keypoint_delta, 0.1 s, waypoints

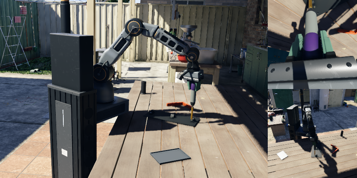R 347 359 1477, 16 98 14, -70 1 71, 35. Base. Camera 571, 1 25 97, 100 -3 0

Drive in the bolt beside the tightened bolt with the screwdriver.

R500499500475500524524499475 B500500500
